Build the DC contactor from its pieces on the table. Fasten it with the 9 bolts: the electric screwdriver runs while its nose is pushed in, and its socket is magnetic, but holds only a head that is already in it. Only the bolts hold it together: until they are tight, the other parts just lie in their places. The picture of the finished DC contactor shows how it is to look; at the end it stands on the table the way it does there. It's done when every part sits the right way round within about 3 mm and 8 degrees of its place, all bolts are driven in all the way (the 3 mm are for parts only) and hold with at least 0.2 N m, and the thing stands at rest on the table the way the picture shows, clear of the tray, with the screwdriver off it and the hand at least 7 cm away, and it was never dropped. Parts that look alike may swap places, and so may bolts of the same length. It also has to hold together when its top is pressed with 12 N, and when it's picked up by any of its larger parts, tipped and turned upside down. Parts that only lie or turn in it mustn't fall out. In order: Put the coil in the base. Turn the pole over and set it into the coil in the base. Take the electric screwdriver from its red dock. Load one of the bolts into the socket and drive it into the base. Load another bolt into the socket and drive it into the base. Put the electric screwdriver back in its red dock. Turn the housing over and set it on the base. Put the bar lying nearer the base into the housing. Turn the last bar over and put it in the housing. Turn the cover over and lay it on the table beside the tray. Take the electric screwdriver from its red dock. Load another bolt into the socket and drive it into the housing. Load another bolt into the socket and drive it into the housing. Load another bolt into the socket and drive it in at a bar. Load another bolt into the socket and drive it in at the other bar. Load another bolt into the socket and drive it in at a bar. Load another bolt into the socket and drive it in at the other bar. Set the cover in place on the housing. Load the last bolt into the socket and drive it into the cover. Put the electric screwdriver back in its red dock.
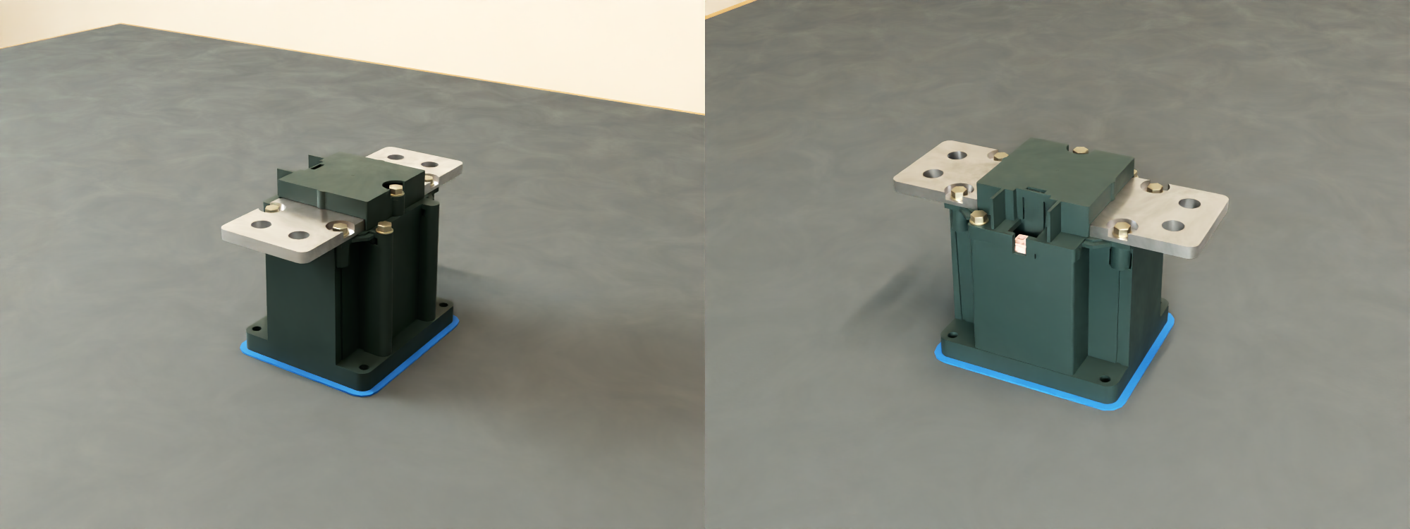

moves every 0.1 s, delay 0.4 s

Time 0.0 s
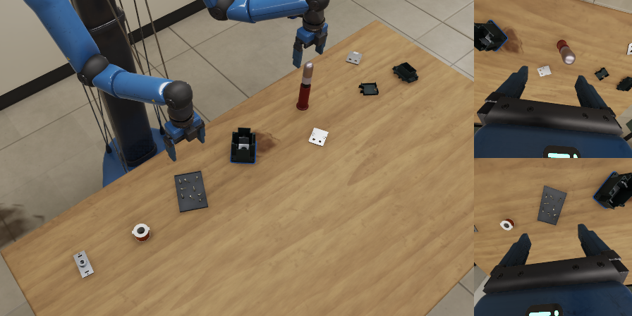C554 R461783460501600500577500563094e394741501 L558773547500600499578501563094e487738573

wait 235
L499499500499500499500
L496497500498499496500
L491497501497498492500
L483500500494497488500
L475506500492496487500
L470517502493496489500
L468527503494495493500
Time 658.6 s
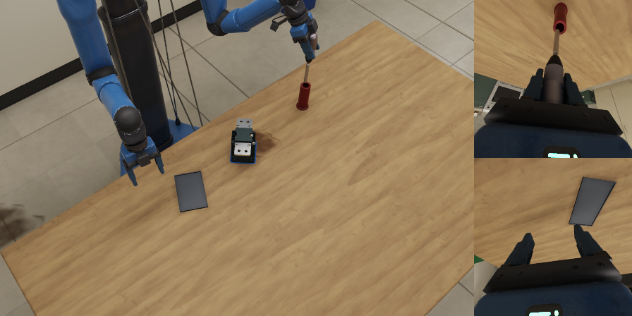C554 R429807451511598482587499549079e388773529 L565775555543589483538499593039e483772594

hold
hold
hold
L499498500
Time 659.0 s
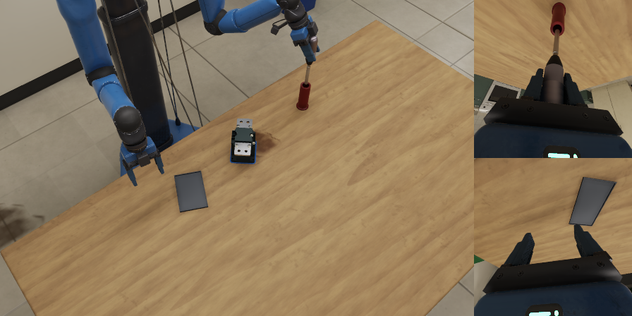C554 R429807451511598482587499549079e388773529 L566779556544588484536499593039e481772595

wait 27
L499500500
L499503500
L499508500
L500516501
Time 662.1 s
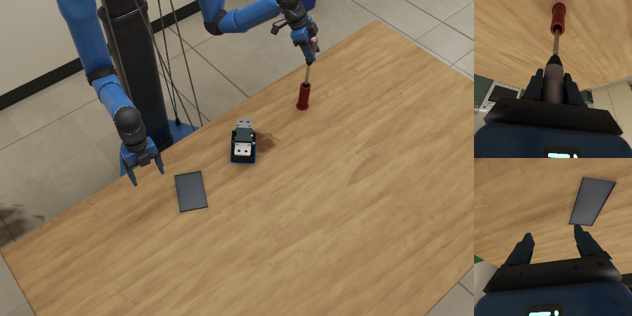C554 R429807451511598482587499549079e388773529 L566779556544588484536499593039e481772595

L500523501
L499527500
L499529500
L499528500
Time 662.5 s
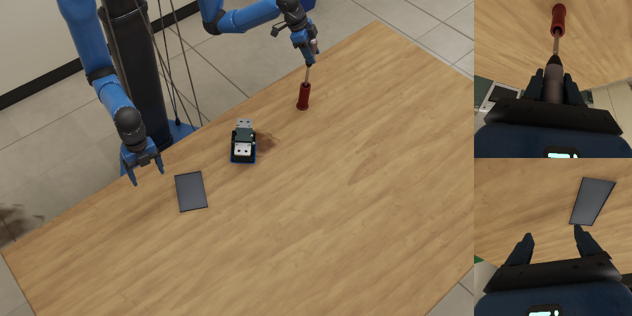C554 R429807451511598482587499549079e388773529 L565782556544588484536499593039e480772596

L499524500
L499518500
L499513501
L499509501
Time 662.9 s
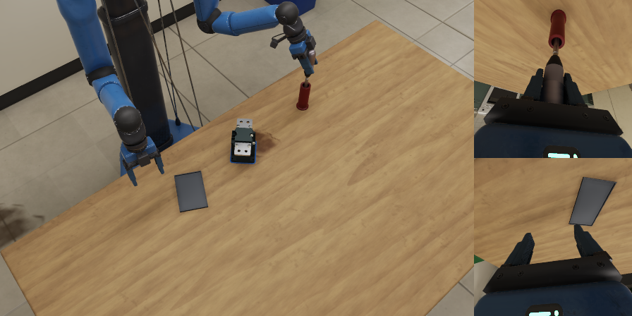C554 R429807451511598482587499549079e388773529 L566795556544588484536499593039e474773599

L500506500
L499505500
L499505500
L499505500
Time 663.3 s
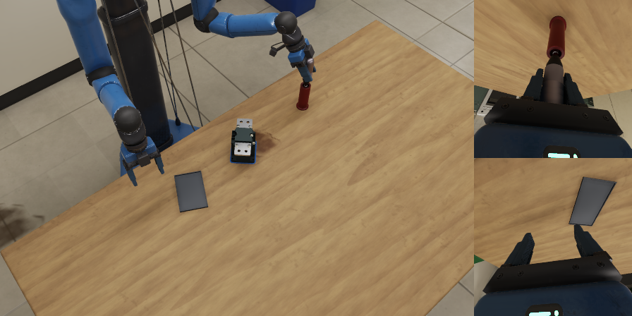C554 R429807451511598482587499549079e388773529 L565803556544588484536499593039e471773600

L499504501
L499503501
L499502501
L500501500
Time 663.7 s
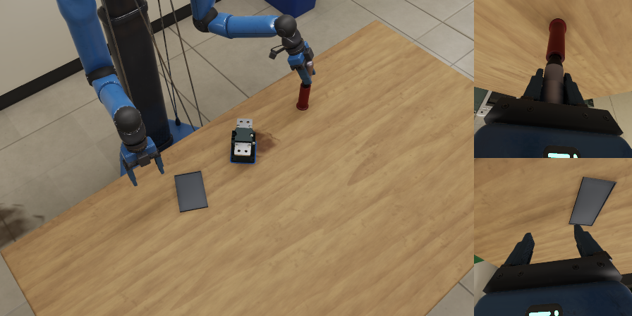C554 R429807451511598482587499549079e388773529 L565806556544588484536499593039e470773601

hold
hold
L499499500
hold
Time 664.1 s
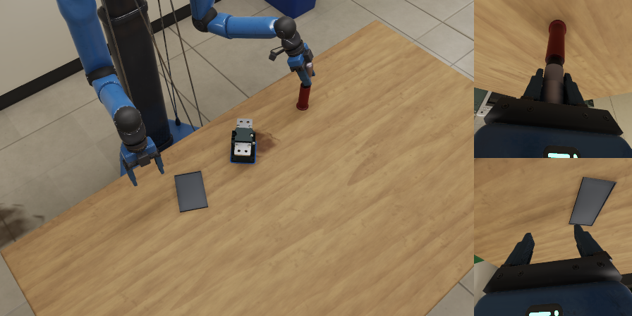C554 R429807451511598482587499549079e388773529 L565808556544588484536499593039e470773601

hold
hold
L499499500500500501523
L499500500
L499500500500500500500
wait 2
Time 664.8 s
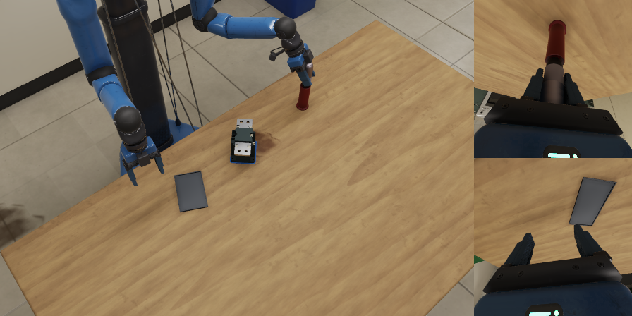C554 R429807451511598482587499549079e388773529 L566808556544588484536499593039e470773601

hold
hold
hold
hold
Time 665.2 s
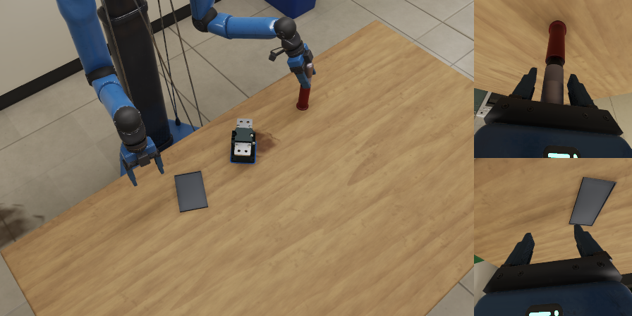C554 R429807451511598482587499549079e388773529 L565808556544588484536499593062e470773601

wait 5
L499498501
L498496501
L496492502
L493487502
L490482503
L488476504
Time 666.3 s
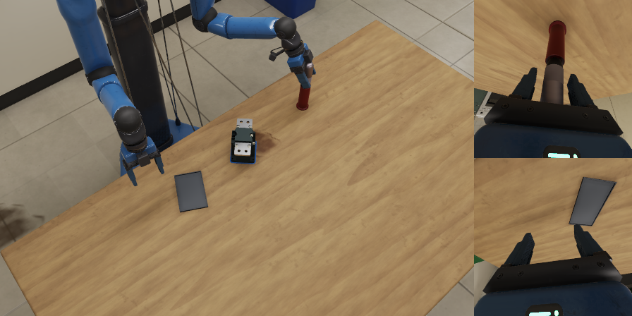C554 R429807451511598482587499549079e388773529 L565808556544588484536499593062e470773601

L487474504
L488477504
L491483503
L495489502
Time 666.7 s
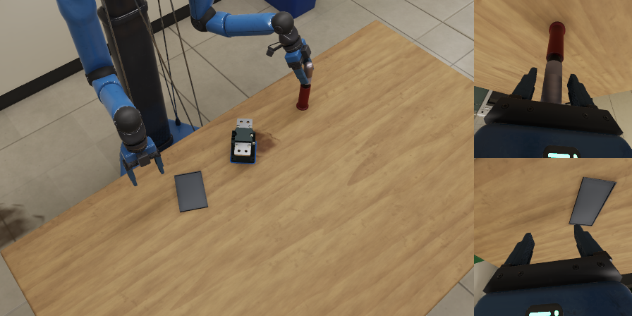C554 R429807451511598482587499549079e388773529 L562802557544588484536499593062e468773602

L497494501
L499497501
hold
hold
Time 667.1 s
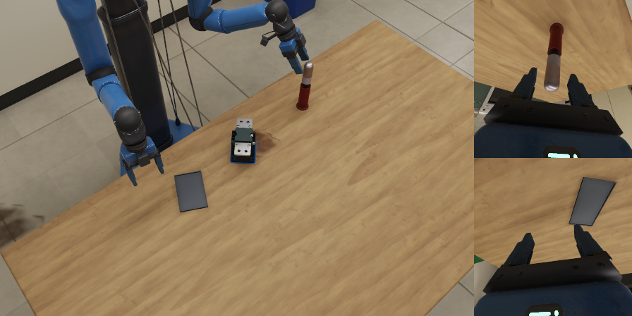C554 R429807451511598482587499549079e388773529 L557792558544588484536499593062e467773603

hold
hold
hold
hold
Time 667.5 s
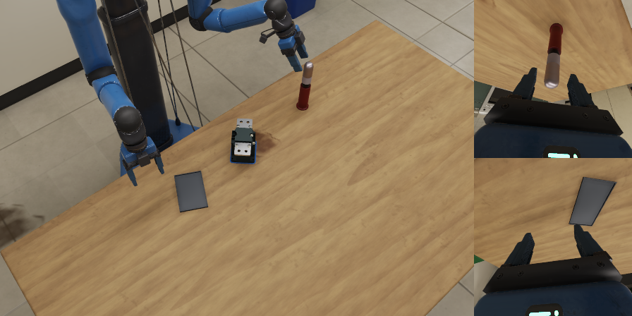C554 R429807451511598482587499549079e388773529 L556790559544588484536499593062e467773603

hold
hold
hold
hold
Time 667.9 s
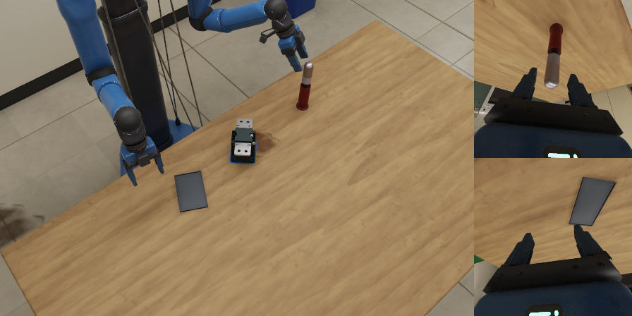C554 R429807451511598482587499549079e388773529 L556791559544588484536499593062e467773603

hold
hold
hold
hold
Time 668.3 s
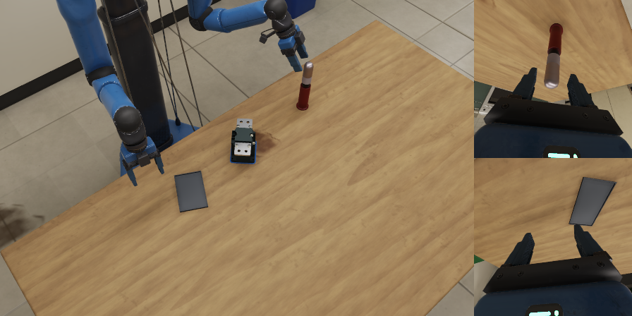C554 R429807451511598482587499549079e388773529 L556791559544588484536499593062e467773603

done
